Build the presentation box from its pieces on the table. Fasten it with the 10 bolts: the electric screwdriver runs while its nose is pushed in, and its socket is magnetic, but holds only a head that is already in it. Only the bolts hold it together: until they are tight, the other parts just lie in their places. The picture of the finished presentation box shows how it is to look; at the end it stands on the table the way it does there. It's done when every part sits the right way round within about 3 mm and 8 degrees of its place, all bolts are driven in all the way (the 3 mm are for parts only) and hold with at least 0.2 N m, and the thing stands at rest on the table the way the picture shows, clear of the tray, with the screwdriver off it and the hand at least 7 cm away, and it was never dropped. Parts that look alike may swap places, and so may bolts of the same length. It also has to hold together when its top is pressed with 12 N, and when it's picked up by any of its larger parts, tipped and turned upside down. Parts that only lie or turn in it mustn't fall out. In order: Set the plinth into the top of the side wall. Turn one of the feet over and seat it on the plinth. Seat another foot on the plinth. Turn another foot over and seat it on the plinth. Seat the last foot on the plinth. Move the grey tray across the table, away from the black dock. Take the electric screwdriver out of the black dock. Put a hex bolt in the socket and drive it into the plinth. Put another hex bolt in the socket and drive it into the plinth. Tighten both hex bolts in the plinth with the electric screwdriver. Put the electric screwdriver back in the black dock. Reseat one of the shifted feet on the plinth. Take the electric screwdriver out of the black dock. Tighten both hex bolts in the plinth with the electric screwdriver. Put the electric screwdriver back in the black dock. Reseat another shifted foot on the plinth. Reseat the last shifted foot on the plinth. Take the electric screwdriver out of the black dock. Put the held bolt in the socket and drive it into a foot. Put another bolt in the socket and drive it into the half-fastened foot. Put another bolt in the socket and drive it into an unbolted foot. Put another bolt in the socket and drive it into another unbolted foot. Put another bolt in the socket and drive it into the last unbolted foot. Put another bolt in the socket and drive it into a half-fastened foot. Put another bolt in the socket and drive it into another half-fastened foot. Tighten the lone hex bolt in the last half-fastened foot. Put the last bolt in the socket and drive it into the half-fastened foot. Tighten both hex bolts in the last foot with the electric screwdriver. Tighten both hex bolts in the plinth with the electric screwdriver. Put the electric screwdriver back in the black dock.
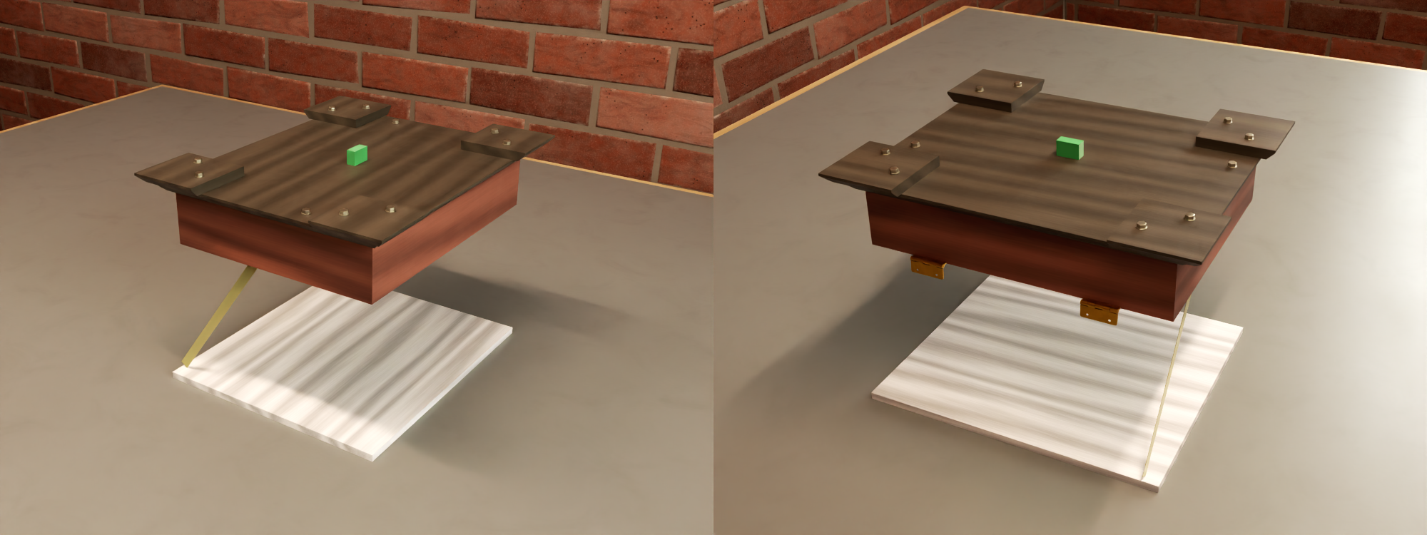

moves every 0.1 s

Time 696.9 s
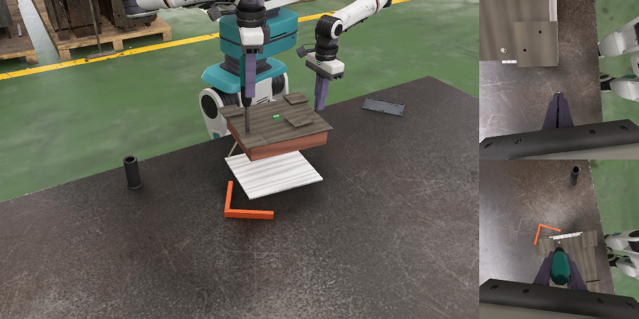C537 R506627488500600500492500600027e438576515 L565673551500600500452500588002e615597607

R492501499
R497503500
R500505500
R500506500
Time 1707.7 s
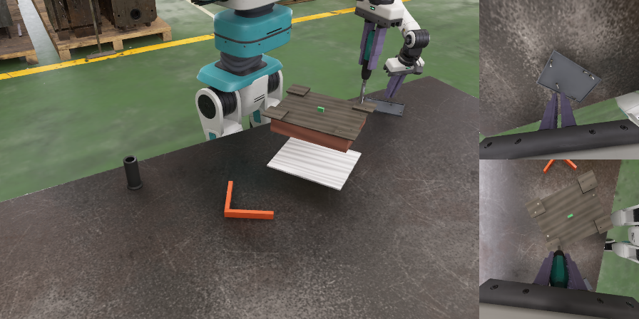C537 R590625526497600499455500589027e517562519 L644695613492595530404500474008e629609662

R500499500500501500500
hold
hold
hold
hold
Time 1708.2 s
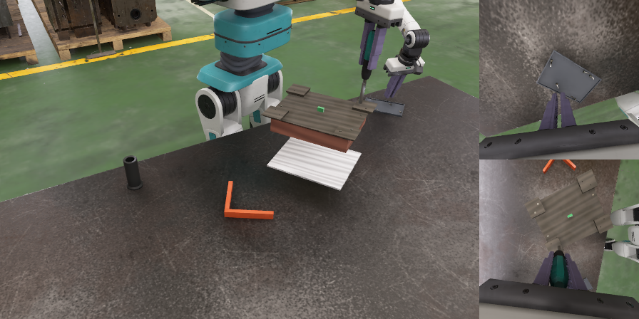C537 R590625526497600499455500589027e517562519 L644695613492595530404500474008e629609662

hold
hold
hold
hold
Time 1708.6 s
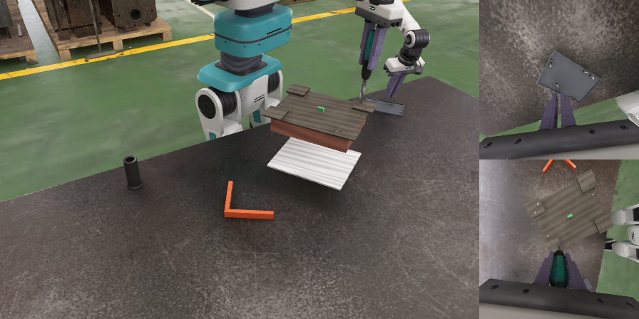C537 R590625526497600499455500589027e517562519 L644695613492595530404500474008e629609662

hold
R500500500
R500501499
R500502499
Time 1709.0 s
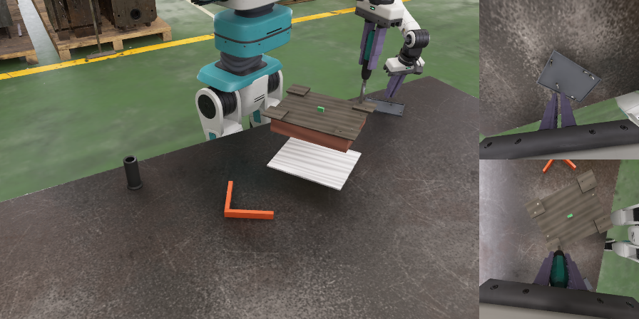C537 R590625526497600499455500589027e517562519 L644695613492595529404500474008e629609662

R500503499
hold
hold
hold
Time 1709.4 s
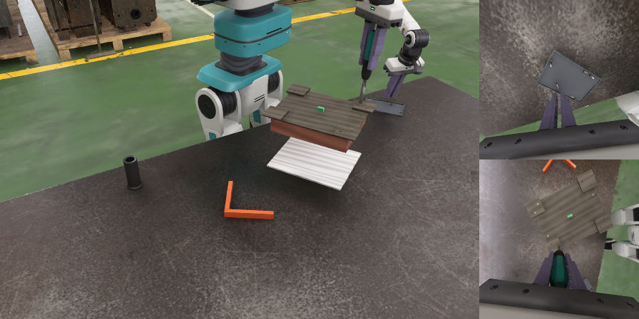C537 R590625526497600499455499589027e517562519 L644695614492595529404500474008e629609662

hold
hold
hold
hold
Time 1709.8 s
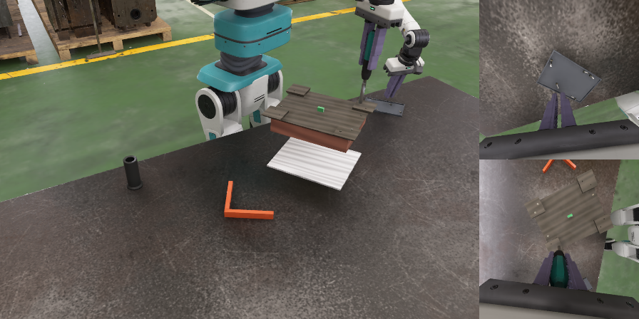C537 R590625526497600499455499589027e517562519 L644695614492595529404500474008e629609662

hold
R499503500
R499503500499496500500
R500503499500478500500
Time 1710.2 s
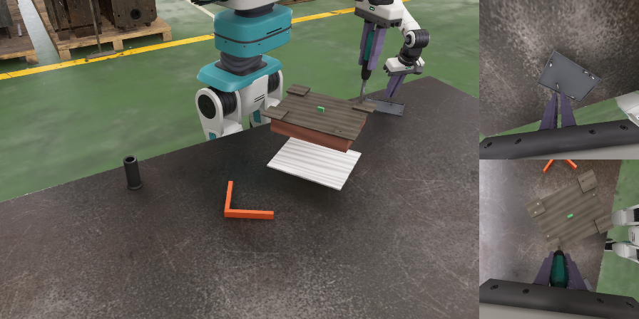C537 R590625526498600499453500588027e516562519 L644695613492595529404500474008e629609662

R500503499500460500500
R500503500500451500500
R501502500500449500500
R501503500500449501500
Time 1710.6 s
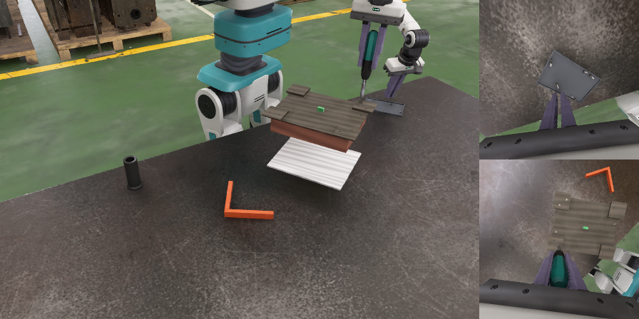C537 R590625525499600498408500539027e516564518 L644695613492595529404500474008e629609662

R501503500500449500500
R501503501500449500500
R501503501500448500500
R501502501500448500500
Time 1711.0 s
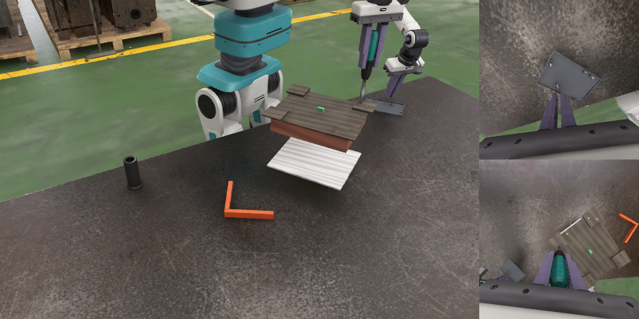C537 R590625525501600497407500464027e516566517 L644695613492595529404500474008e629609662

R501502501500449500500
R501503501500449500500e497503498
R500502501501449500500
R500502501501449500500
